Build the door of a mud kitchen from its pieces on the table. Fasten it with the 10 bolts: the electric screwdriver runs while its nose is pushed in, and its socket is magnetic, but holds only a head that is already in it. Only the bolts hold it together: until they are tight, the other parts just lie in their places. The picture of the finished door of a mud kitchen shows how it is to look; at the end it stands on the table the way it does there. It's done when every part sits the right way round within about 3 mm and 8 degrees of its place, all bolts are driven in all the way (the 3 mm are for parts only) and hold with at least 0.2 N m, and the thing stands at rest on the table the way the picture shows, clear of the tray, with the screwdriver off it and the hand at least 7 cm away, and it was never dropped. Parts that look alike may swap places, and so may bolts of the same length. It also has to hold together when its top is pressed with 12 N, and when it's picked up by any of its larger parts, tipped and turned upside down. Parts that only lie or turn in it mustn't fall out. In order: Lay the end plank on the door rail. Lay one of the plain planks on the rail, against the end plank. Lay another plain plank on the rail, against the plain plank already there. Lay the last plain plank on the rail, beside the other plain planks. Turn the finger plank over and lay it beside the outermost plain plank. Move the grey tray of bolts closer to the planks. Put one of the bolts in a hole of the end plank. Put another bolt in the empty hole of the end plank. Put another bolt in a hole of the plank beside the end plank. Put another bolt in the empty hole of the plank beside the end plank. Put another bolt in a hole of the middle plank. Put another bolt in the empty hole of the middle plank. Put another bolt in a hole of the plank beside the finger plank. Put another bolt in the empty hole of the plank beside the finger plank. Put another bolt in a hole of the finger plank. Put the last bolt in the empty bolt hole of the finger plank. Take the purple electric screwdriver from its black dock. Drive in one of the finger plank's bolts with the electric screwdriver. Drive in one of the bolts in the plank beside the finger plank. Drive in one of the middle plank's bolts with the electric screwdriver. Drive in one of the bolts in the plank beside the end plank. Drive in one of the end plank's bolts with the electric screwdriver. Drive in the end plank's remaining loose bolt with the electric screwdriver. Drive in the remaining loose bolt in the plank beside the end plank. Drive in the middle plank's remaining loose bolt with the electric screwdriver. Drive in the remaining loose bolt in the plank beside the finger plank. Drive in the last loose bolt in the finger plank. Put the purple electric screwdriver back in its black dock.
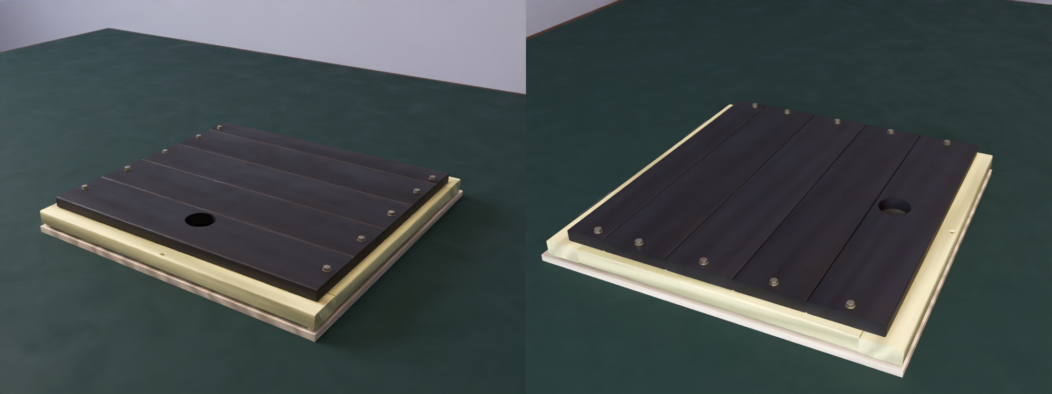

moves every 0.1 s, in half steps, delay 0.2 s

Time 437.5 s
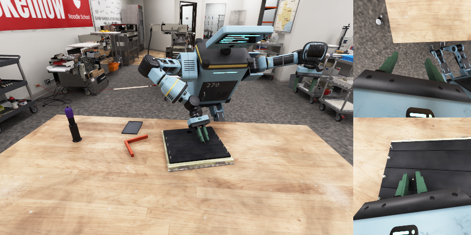C528 R538640444530571436410500457020e462557501 L685590503500600500406500534071e718553570

R498478501
R497472500504500502504
R497472500507500502500
R499478498508500504500
R499492498509500506500
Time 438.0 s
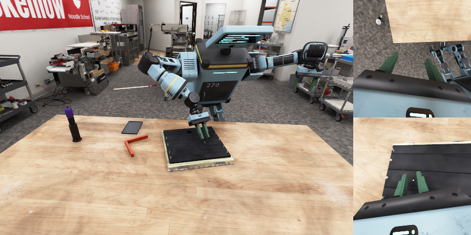C528 R537635444530572437410500457024e461553503 L685590503500600500406500534071e718553570

R498504497508500504500
R496514498507500502500
R497520500
R500518500502500503500
R499512498501500502500
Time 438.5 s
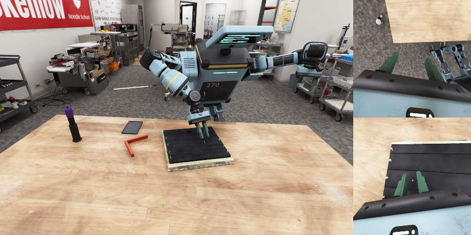C528 R536635444528577443410500457024e465548502 L685590503500600500406500534071e718553570

hold
hold
hold
hold
hold
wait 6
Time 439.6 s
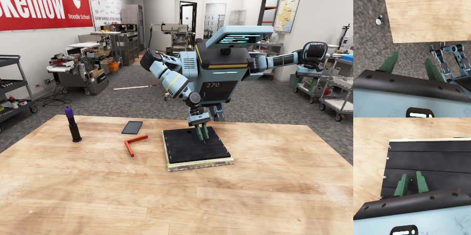C528 R536637444527578443410500457024e465549501 L685590503500600500406500534071e718553570

hold
R500500500500500500491
R501502502500512500500
R501506502500528500500
R501508502500534500500e524510479
R501510502500532500500
R502508503500524500500
R500508503
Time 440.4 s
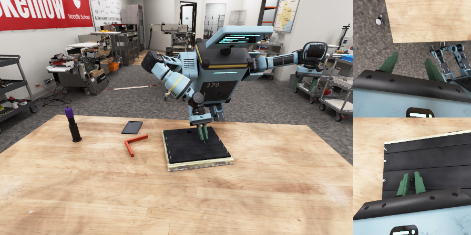C528 R536639444517578440404500473015e468551499 L685590503500600500406500534071e718554570

R498510501
R500512500
R502510499
R500508500
R500500500
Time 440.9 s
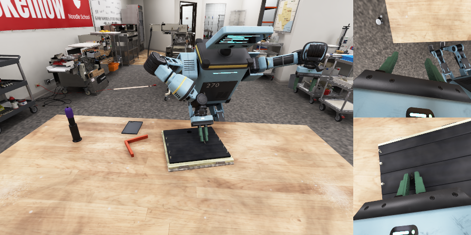C528 R537641444511578438401500483015e471553496 L684590503500600500406500534071e718554570

hold
hold
hold
hold
hold
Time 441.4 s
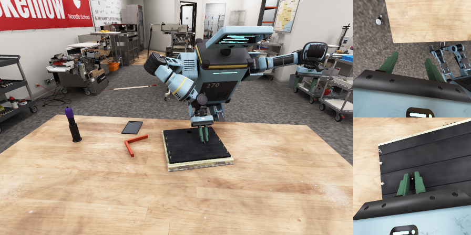C528 R537641444511578438401500483015e471553496 L685590503500600500406500534071e718554570

R499500498500500500485
hold
hold
hold
hold
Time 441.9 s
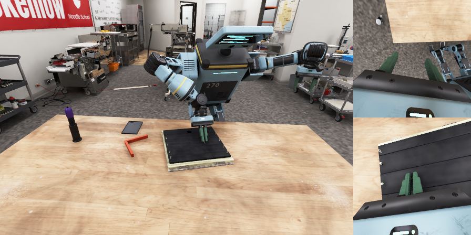C528 R537641444511578438401500483006e471553496 L685590503500600500406500534071e718554570

hold
hold
hold
hold
hold
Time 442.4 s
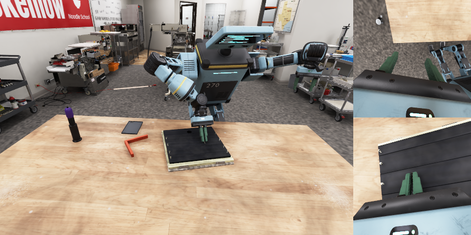C528 R537641444511578438401500483006e471553496 L685590503500600500406500534071e718554570

hold
R500496500
R501490502
R498480501502502499500
R494468502503502498500
R484462505510504493500
R472462509518508487500
R459466516528514481500
